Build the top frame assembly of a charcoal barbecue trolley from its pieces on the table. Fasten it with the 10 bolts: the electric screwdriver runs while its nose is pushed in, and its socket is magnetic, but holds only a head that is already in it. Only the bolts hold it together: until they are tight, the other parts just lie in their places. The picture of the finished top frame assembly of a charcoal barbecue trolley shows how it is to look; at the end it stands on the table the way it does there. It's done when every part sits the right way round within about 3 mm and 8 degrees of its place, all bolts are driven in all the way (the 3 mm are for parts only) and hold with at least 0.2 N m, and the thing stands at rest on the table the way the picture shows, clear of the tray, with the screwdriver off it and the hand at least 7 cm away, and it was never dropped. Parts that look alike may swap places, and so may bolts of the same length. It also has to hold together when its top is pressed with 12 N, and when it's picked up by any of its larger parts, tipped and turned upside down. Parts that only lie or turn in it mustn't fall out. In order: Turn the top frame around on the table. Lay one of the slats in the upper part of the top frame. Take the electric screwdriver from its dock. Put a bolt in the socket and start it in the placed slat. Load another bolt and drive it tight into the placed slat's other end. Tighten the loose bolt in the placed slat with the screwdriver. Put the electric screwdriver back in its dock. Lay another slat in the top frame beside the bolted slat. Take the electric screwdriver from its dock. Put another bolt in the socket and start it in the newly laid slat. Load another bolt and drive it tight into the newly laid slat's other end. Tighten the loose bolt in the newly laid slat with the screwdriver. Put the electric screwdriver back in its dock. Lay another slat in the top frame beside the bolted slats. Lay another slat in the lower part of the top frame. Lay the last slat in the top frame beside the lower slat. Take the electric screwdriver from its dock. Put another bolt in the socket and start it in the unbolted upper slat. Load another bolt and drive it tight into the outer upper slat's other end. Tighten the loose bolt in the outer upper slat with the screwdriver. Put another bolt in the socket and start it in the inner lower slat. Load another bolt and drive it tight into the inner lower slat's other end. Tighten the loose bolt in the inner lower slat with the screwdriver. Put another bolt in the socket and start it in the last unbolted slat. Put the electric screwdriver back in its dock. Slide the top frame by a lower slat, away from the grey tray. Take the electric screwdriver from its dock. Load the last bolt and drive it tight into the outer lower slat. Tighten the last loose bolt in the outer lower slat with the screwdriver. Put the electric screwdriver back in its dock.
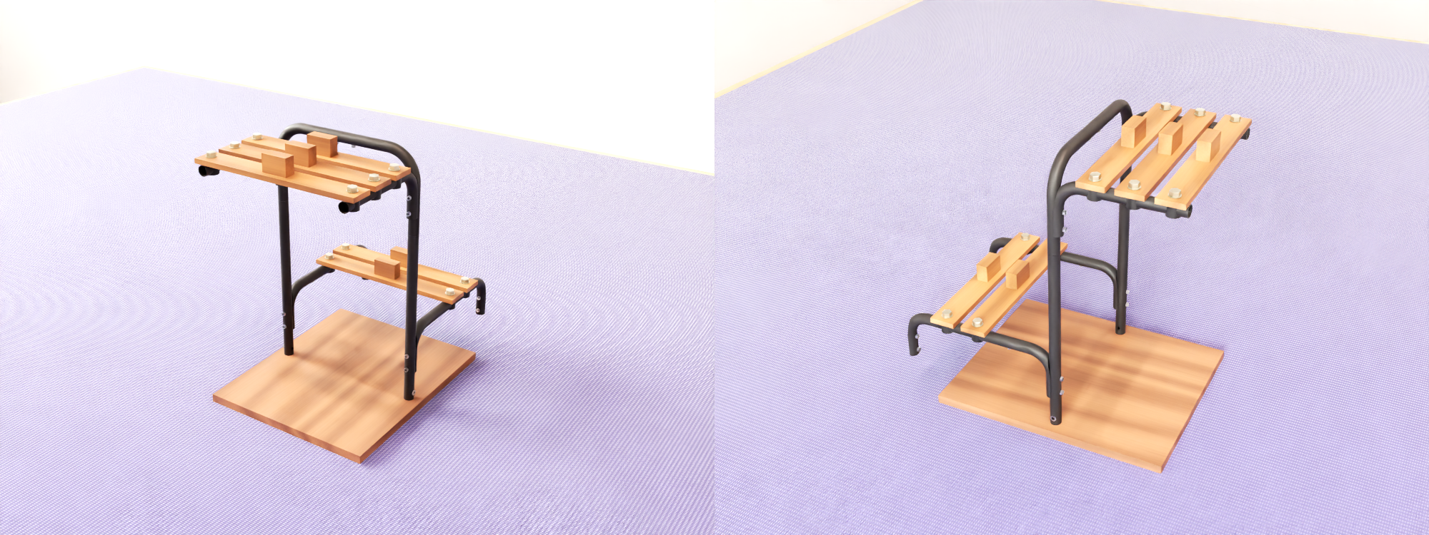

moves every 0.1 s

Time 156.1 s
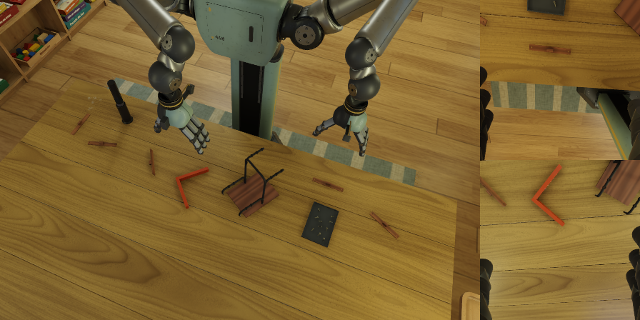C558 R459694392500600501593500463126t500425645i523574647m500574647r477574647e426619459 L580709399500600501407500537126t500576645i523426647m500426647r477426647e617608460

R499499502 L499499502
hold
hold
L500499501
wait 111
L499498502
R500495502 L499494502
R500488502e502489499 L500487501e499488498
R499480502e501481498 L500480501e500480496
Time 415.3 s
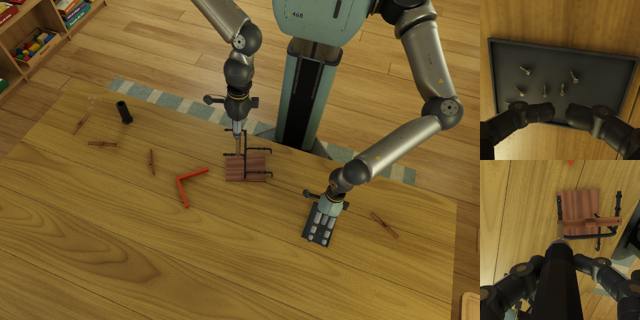C558 R500702405497600500502500600021t500479644i523577645m500518645r477578645e461603462 L575775361495599489539512591008t500514629i523397629m500488631r477401632e641674397

R500496502
R501495503
hold
hold
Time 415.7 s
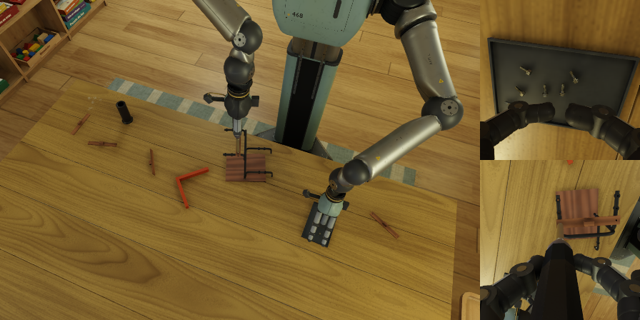C558 R500701406497600500502500600021t500479644i523577645m500518645r477578645e461602463 L575775361495599489539512591008t500514629i523397629m500488631r477401632e641674397

hold
hold
hold
hold
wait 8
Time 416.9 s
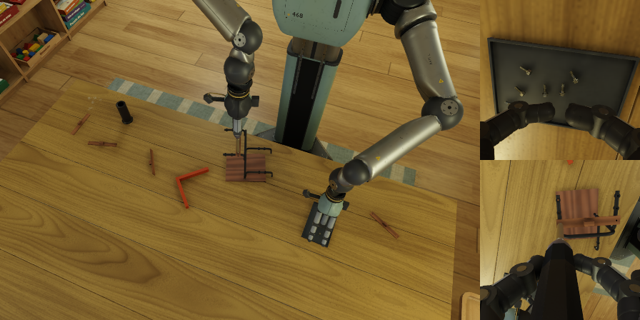C558 R500701406497600500502500600021t500479644i523577645m500518645r477578645e461602463 L575775361495599489539512591008t500514629i523397629m500488631r477401632e641674397

hold
hold
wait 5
R500499502
R500500502
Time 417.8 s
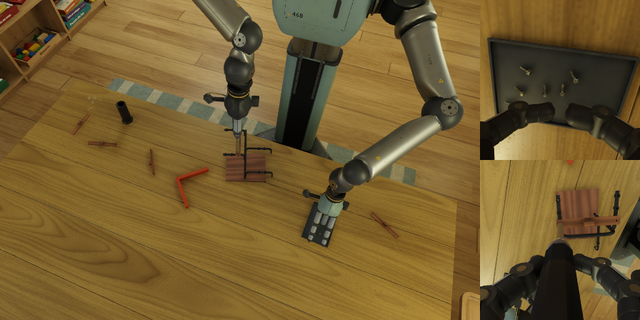C558 R500701406497600500502500600021t500479644i523577645m500518645r477578645e461602463 L575775361495599489539512591008t500514629i523397629m500488631r477401632e641674397

hold
R500500502
R500500502
R500500501
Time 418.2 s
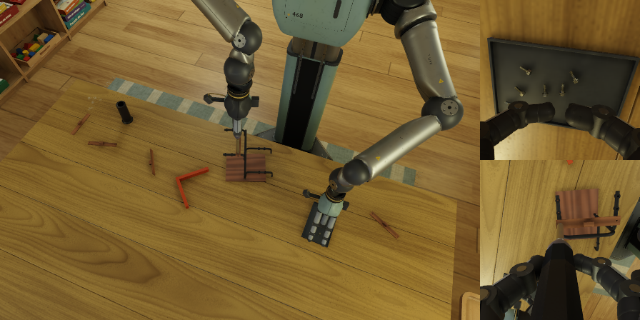C558 R500701406497600500502500600021t500479644i523577645m500518645r477578645e461602463 L575775361495599489539512591008t500514629i523397629m500488631r477401632e641674397

R500500501
R500500501
R500498502
hold
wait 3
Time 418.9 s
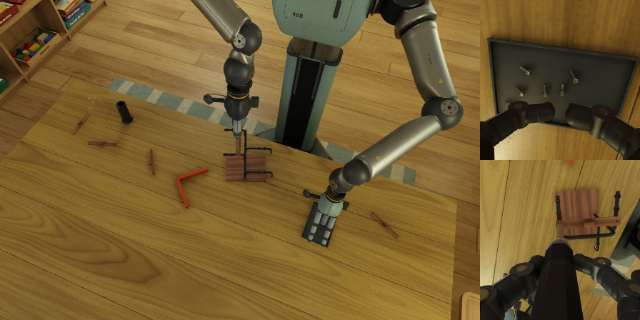C558 R500702406497600500502500600021t500479644i523577645m500518645r477578645e461603462 L575775361495599489539512591008t500514629i523397629m500488631r477401632e641674397

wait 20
R500498501
R500497501
R500496501
R500496501
hold
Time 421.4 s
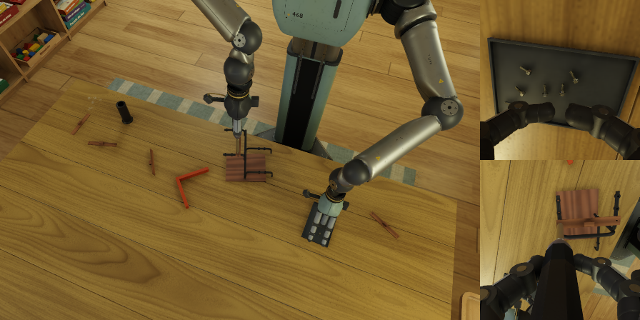C558 R500701406497600500502500600021t500479644i523577645m500518645r477578645e461602463 L575775361495599489539512591008t500514629i523397629m500488631r477401632e641674397

hold
hold
hold
hold
hold
hold
hold
hold
R500498502
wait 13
R501499501
hold
R501500502
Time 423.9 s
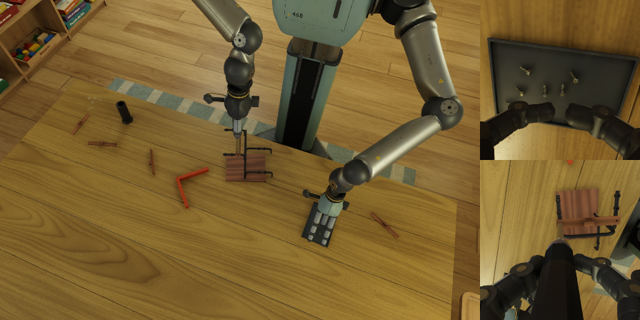C558 R500701406497600500502500600021t500479644i523577645m500518645r477578645e461602462 L575775361495599489539512591008t500514629i523397629m500488631r477401632e641674397

R500500502
R500500501
R500500501
R500501501
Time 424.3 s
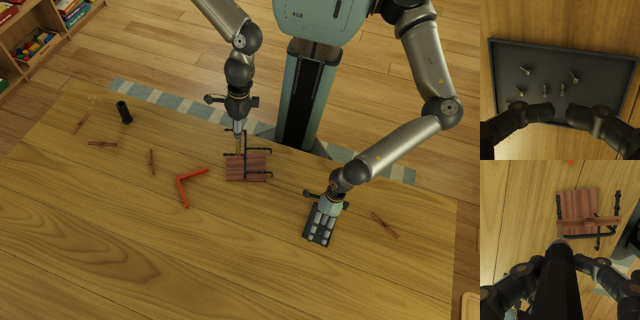C558 R500702406497600500502500600021t500479644i523577645m500518645r477578645e461603462 L575775361495599489539512591008t500514629i523397629m500488631r477401632e641674397

hold
hold
hold
R501499502
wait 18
R500498501
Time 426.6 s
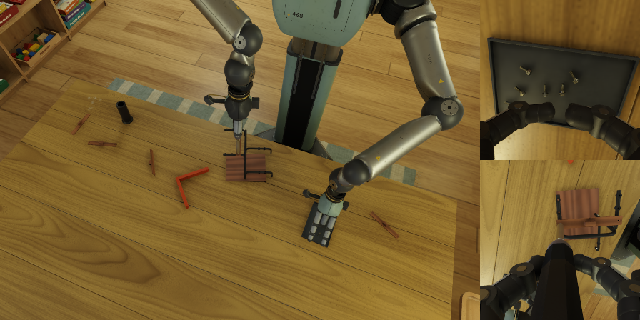C558 R500702406497600500502500600021t500479644i523577645m500518645r477578645e461603462 L575775361495599489539512591008t500514629i523397629m500488631r477401632e641674397

R501498500
R501499500
R501500501
R500500501
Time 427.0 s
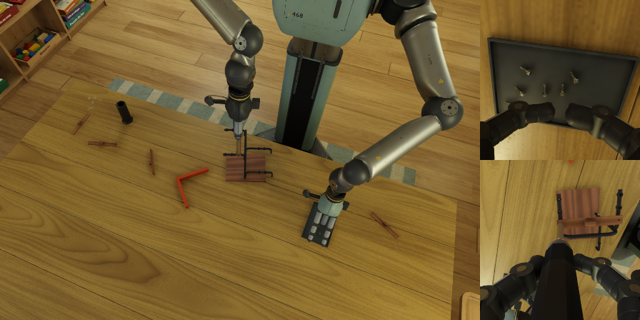C558 R501703405497600500502500600021t500479644i523577645m500518645r477578645e461603462 L575775361495599489539512591008t500514629i523397629m500488631r477401632e641674397

R500501501
hold
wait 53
R500498502
R500496502
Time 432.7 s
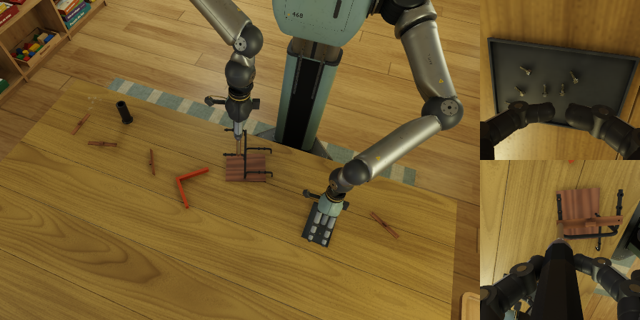C558 R501703405497600500502500600021t500479644i523577645m500518645r477578645e461604461 L575775361495599489539512591008t500514629i523397629m500488631r477401632e641674397

R500496502
R500498503
R500500503
R500501502
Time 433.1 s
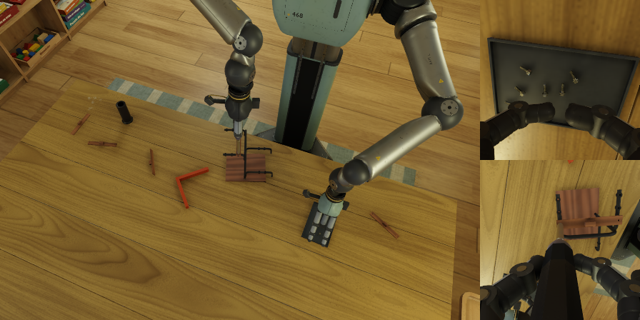C558 R501703406497600500502500600021t500479644i523577645m500518645r477578645e461603462 L575775361495599489539512591008t500514629i523397629m500488631r477401632e641674397

hold
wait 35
R500497502
hold
R501497501
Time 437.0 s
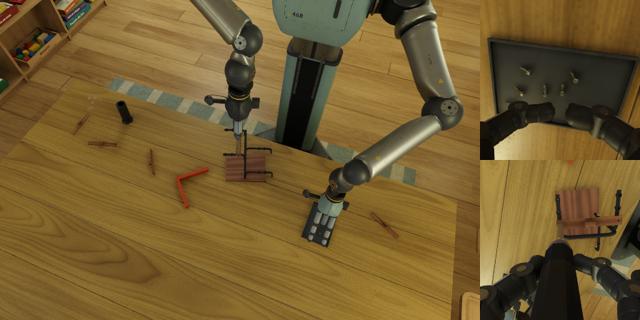C558 R501703406497600500502500600021t500479644i523577645m500518645r477578645e461603462 L575775361495599489539512591008t500514629i523397629m500488631r477401632e641674397

R501498501
R500500501
R500501501
hold
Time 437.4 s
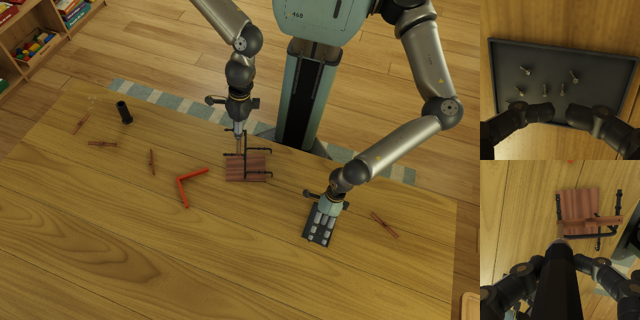C558 R501703406497600500502500600021t500479644i523577645m500518645r477578645e461604462 L575775361495599489539512591008t500514629i523397629m500488631r477401632e641674397

R500500501
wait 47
R500498501
R500496501
Rt500520491
hold
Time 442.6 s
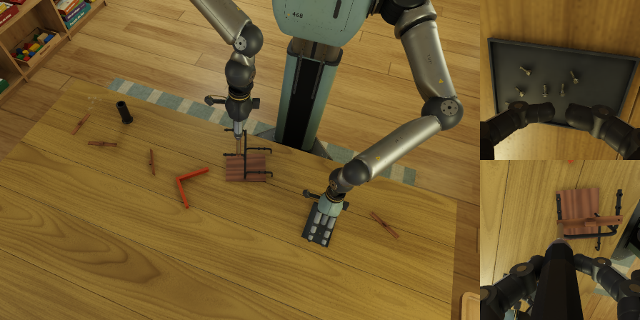C558 R501702406497600500502500600021t500479644i523577645m500518645r477578645e461603462 L575775361495599489539512591008t500514629i523397629m500488631r477401632e641674397

R500499502
R500501502
hold
R500500501
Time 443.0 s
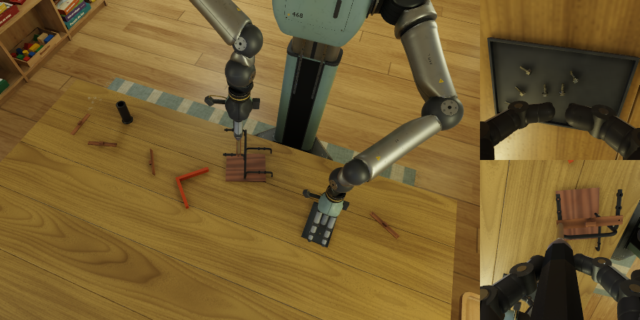C558 R501703406497600500502500600021t500479644i523577645m500518645r477578645e461604462 L575775361495599489539512591008t500514629i523397629m500488631r477401632e641674397

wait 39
R500499501
R500497501
hold
R500497502
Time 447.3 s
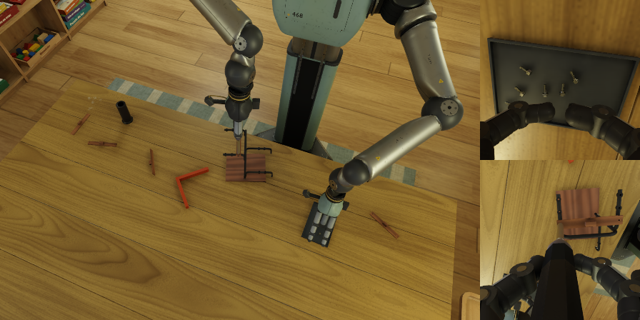C558 R501703406497600500502500600021t500479644i523577645m500518645r477578645e461604462 L575775361495599489539512591008t500514629i523397629m500488631r477401632e641674397

R500498502
R500499501
R500500501
R500500501
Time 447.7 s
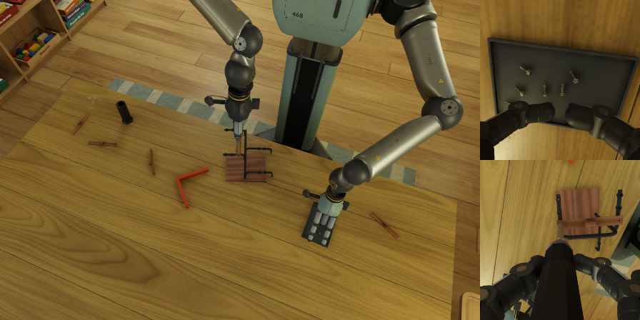C558 R501703406497600500502500600021t500479644i523577645m500518645r477578645e461604462 L575775361495599489539512591008t500514629i523397629m500488631r477401632e641674397

hold
hold
hold
hold
hold
hold
hold
hold
hold
hold
R500499501
R500500501
hold
R500500502
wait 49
R500501501
R500502501t500520492
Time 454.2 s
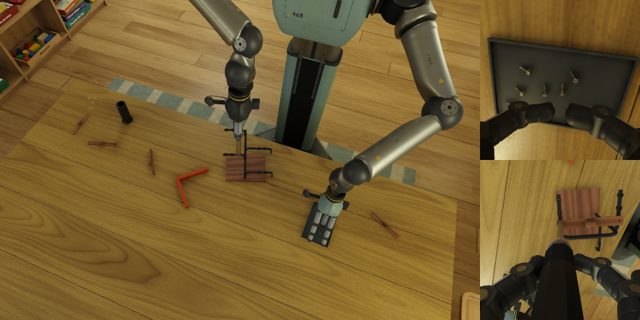C558 R501703406497600500502500600021t500479644i523577645m500518645r477578645e461604461 L575775361495599489539512591008t500514629i523397629m500488631r477401632e641674397

R500503501
R500504501
R500504502
hold
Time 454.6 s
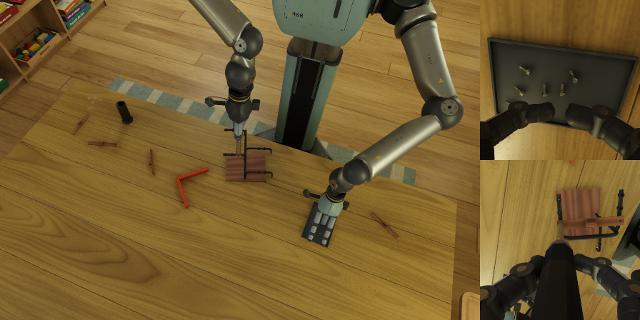C558 R501704406497600500502500600021t500479644i523577645m500518645r477578645e461604461 L575775361495599489539512591008t500514629i523397629m500488631r477401632e641674397

hold
hold
hold
hold
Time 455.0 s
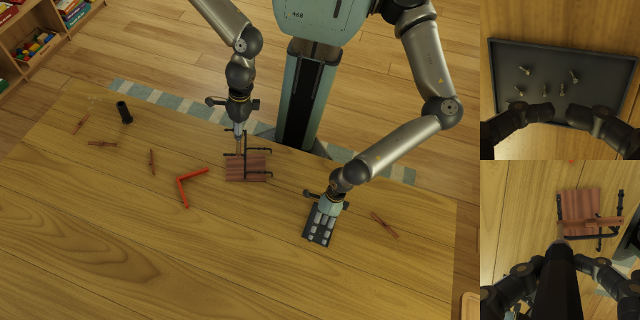C558 R501704406497600500502500600021t500479644i523577645m500518645r477578645e461604461 L575775361495599489539512591008t500514629i523397629m500488631r477401632e641674397

hold
hold
hold
hold
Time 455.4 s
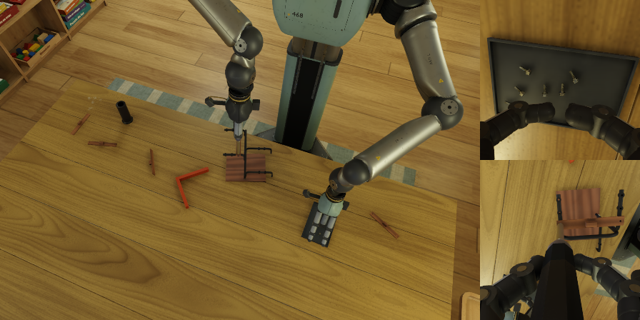C558 R501704406497600500502500600021t500479644i523577645m500518645r477578645e461604461 L575775361495599489539512591008t500514629i523397629m500488631r477401632e641674397

hold
hold
R500501502
R500499502
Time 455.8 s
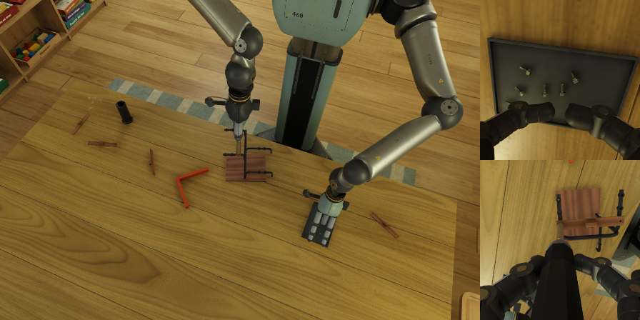C558 R501704406497600500502500600021t500479644i523577645m500518645r477578645e461604461 L575775361495599489539512591008t500514629i523397629m500488631r477401632e641674397

hold
hold
R500500501
hold
hold
Rm500470485
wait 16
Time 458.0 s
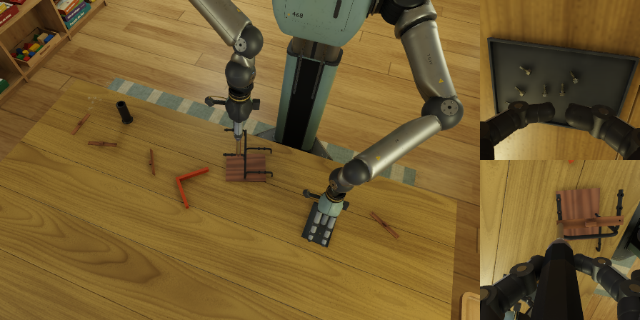C558 R501704406497600500502500600021t500479644i523577645m500518645r477578645e461604461 L575775361495599489539512591008t500514629i523397629m500488631r477401632e641674397

hold
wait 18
R501500503499500501500
R506500505497500505500
R511501508495500509500
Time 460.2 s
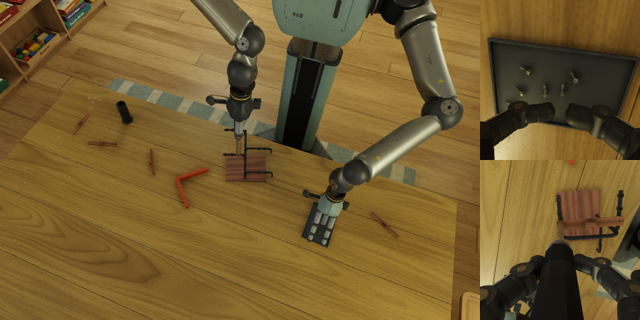C558 R502704406494600498502502600021t500479644i523577645m500518645r477578645e462603461 L575775361495599489539512591008t500514629i523397629m500488631r477401632e641674397

R514501509494500510500
R514502508494500511500
R514503508494500511500e528491486
R513503508495500511500e534487487
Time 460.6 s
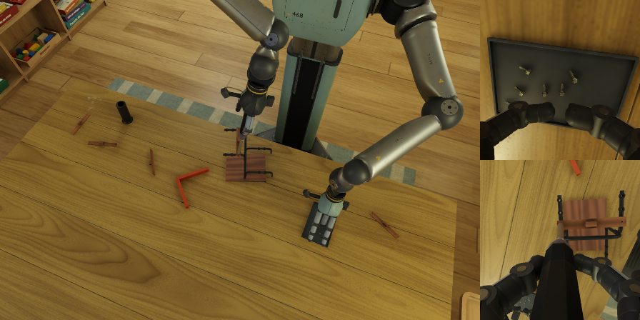C558 R507704409478597489501511599021t500479644i523577645m500518645r477578645e471600456 L575775361495599489539512591008t500514629i523397629m500488631r477401632e641674397

R513503508495500511500e538486487
R513504508494500510500
R512505508494500510500e537496486
R510505507495500509500e538495489
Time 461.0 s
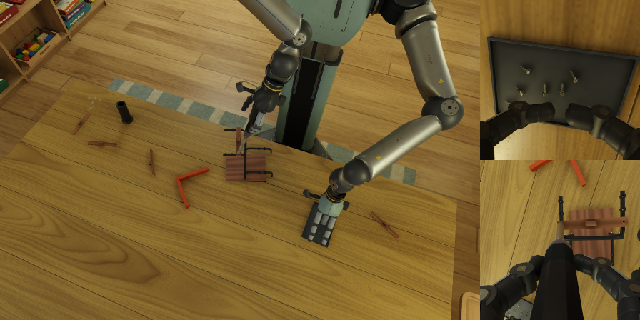C558 R512706412463591481498519598021t500479644i523577645m500518645r477578645e487595451 L575775361495599489539512591008t500514629i523397629m500488631r477401632e641674397

R505502505497500505500e527494496
R502498503
R501493502
R502487503e502492505
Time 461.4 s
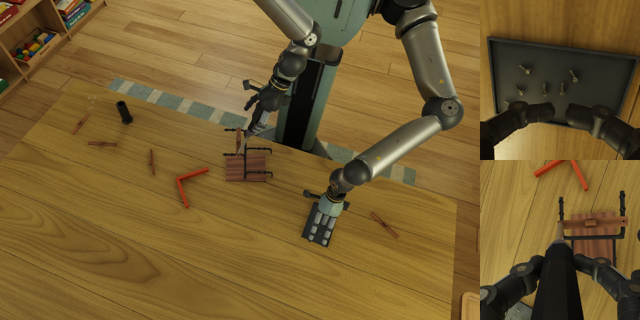C558 R514706413459589479497522598021t500479644i523577645m500518645r477578645e494593451 L575775361495599489538512591008t500514629i523397629m500488631r477401632e641674397

R506482504501501498500
R514480505502502495500
R524480507503503491500
R532482509504505488500
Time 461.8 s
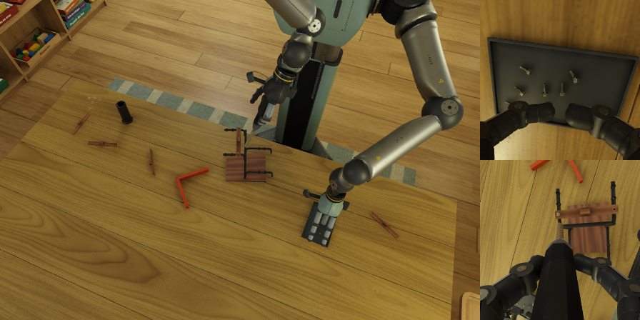C558 R520698415465592483501519598021t500479644i523577645m500518645r477578645e492588454 L575775361495599489539512591008t500514629i523397629m500488631r477401632e641674397

R538482509506506485500
R541483510507506484500
R541483510507506485500e495502501
R538485511506506486500
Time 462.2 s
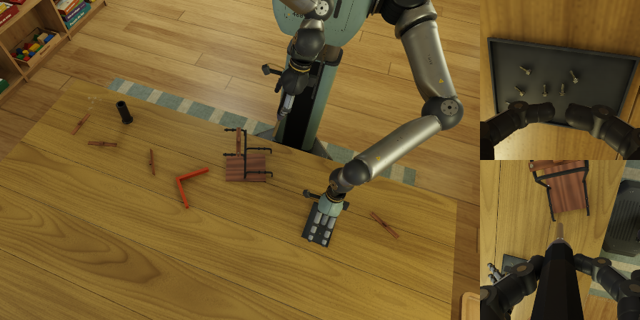C558 R538691419485599494513508599021t500479644i523577645m500518645r477578645e489588455 L575775361495599489539512591008t500514629i523397629m500488631r477401632e641674397

R531489510505505488500
R521494509504503492500
R510498505502501496500
R503500502501501498500
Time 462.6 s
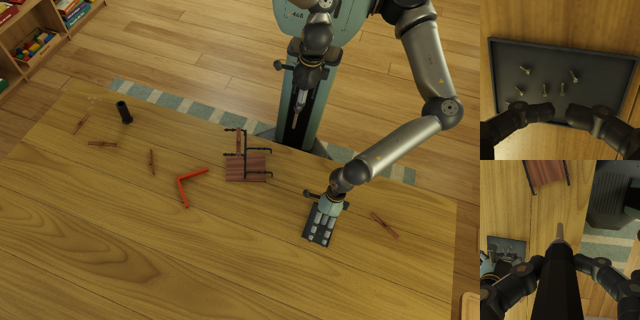C558 R548689422497600500519500598021t500479644i523577645m500518645r477578645e488590455 L575775361495599489539512591008t500514629i523397629m500488631r477401632e641674397

R500501501
hold
hold
hold
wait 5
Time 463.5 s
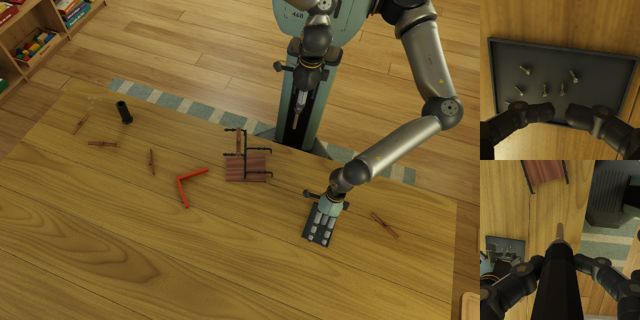C558 R548689421498600501520500598021t500479644i523577645m500518645r477578645e487591454 L575775361495599489539512591008t500514629i523397629m500488631r477401632e641674397

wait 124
L499501502500501500500
L497506502500504500500
L496511502500505500500
L496514501500504500500
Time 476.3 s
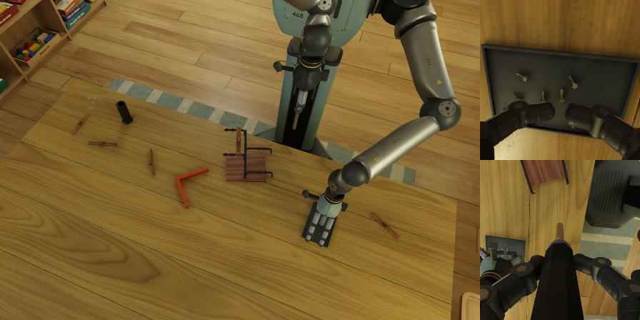C558 R548689421498600501520500598021t500479644i523577645m500518645r477578645e487591454 L574778361495599489542512590008t500514629i523397629m500488631r477401632e639675397

L497512501499503500500
L499508501
L500504502
L500502502500500500500
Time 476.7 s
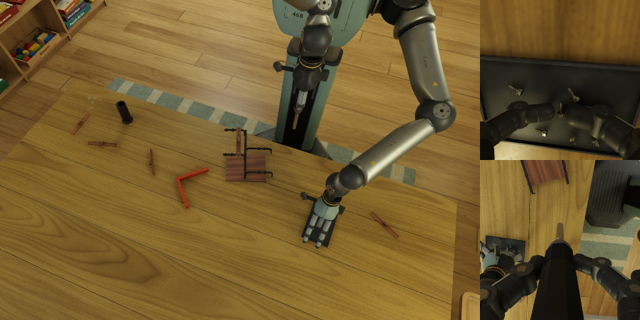C558 R548689421498600501520500598021t500479644i523577645m500518645r477578645e487591454 L573783361494599489545513589008t500514629i523397629m500488631r477401632e638677398

hold
hold
hold
hold
hold
hold
Lt500501501
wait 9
L499500501t500501500
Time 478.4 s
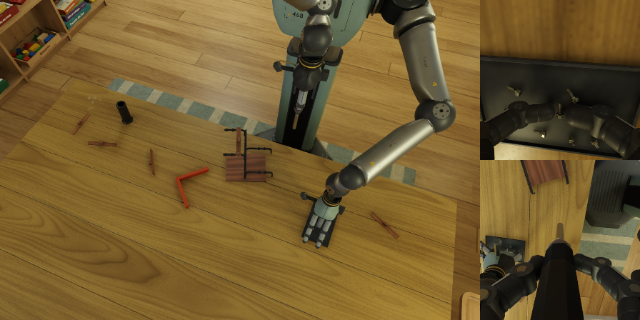C558 R548689421498600501520500598021t500479644i523577645m500518645r477578645e487591454 L574783361494599489545512589008t500514629i523397629m500488631r477401632e638677398

L499501501
L500502501
L500502501t500501501
L500502501
L499503501
Lt500502502
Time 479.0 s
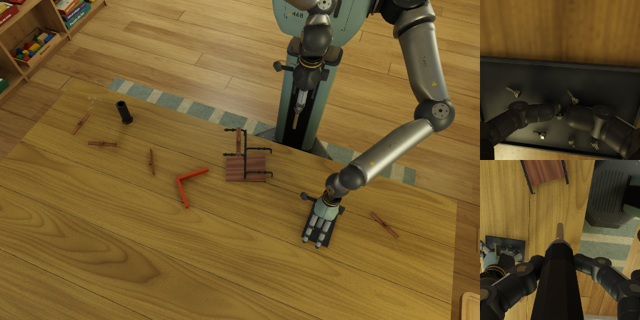C558 R548689422498600501520500598021t500479644i523577645m500518645r477578645e487591454 L574783361494599489545512589008t500514627i523397629m500488631r477401632e637678398

Lt500502503
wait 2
Lt500502504
Le501514507
hold
Lt500503504
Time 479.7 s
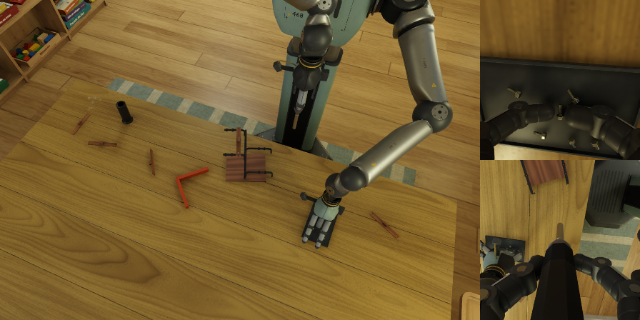C558 R548689422498600501520500598021t500479644i523577645m500518645r477578645e487591454 L573783361494599489545512588007t500513628i523397629m500488631r477401632e638681400

L500503501
Lt500502503m500501499r500497497
L500504501t500500501m500503499
Lt500499500i500503503m500505498r500499499
L500505500t500498499i500506505m500505497r500502502
L500505500t500498500i500508506m500504498r500504503
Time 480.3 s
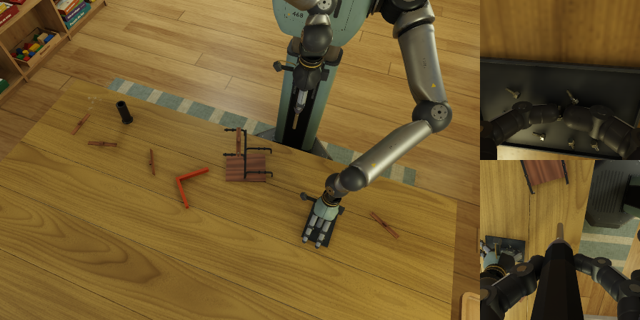C558 R548689422498600501520500598021t500479644i523577645m500518645r477578645e487591454 L573784361494599489545512588002t500512626i523400632m500492629r477403634e638681400

Li500506505m500503499r500504503
L500505501i500506505r500504503
Lt500499502i500507505m500502500r500505504
Li500504503
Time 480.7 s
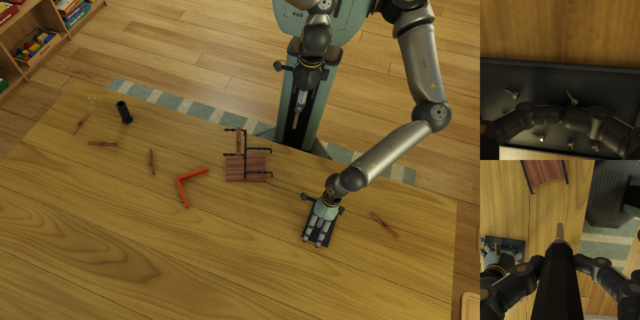C558 R548689422498600501520500598021t500479644i523577645m500518645r477578645e487591454 L574784361495599490545512589000t500510625i523408638m500494628r477408638e637681400

Lt500499502i500502501r500502501
Li500502501
Lt500499502i500501501m500503499r500499499
Li500503502
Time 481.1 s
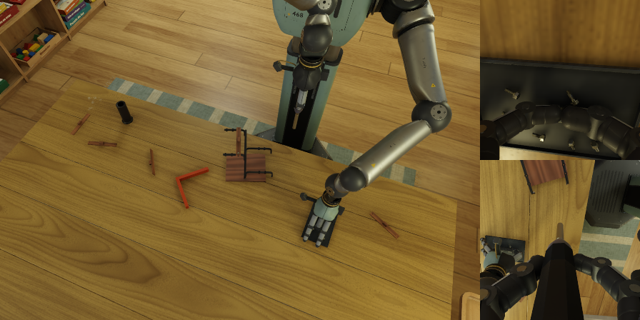C558 R548689422498600501520500598021t500479644i523577645m500518645r477578645e487591454 L573784361495599489545512588000t500510626i523411640m500494629r477412641e638681400

hold
Li500501500
Li500501500
Li500502501
Li500505503
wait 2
